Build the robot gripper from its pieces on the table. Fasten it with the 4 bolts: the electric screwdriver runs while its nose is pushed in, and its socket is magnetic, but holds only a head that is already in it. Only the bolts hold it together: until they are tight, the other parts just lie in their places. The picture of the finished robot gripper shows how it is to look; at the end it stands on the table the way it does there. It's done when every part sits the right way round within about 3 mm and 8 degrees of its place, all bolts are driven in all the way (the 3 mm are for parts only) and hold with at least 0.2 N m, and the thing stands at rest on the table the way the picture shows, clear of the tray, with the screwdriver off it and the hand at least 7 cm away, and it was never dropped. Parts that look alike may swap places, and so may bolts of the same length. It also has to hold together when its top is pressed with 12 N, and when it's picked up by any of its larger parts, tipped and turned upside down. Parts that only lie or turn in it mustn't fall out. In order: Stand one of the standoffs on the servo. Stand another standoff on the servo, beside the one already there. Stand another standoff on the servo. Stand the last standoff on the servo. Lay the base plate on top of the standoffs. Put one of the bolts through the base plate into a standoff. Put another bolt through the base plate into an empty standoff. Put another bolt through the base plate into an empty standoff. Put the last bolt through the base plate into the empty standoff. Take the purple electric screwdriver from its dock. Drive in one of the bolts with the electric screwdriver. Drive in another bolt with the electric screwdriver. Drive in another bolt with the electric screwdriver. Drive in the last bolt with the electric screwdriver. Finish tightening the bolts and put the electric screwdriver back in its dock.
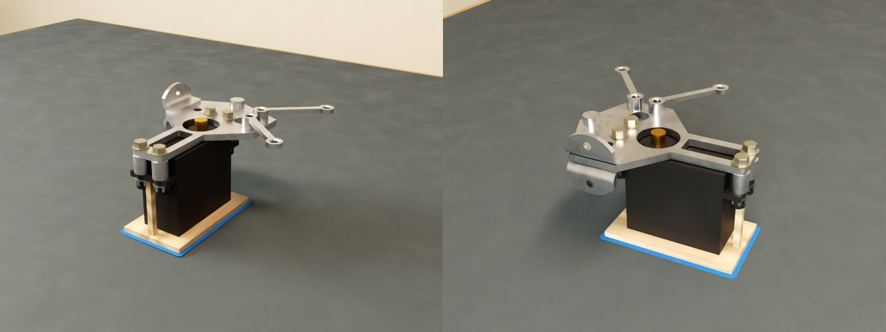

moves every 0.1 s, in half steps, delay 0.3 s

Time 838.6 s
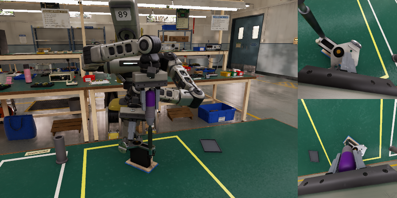C516 R500556411500600500404500472036e442512454 L480594426490580442401500517000e554564477

hold
hold
hold
hold
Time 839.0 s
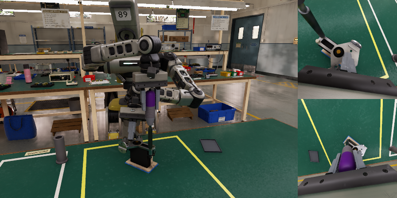C516 R500556411500600500404500472036e443512454 L480594426490580442401500517000e554564477

R498504499
R498508499
R499510497
R499512497
hold
L504518500
hold
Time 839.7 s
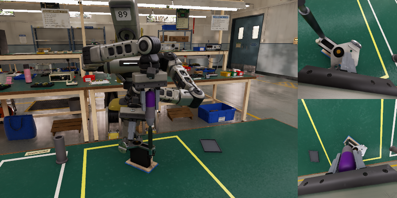C516 R500557411501600500404501472036e442512454 L480594426490580442401500517000e554564477

R501506498
R501506498
R499508497 L504516500
R499508497
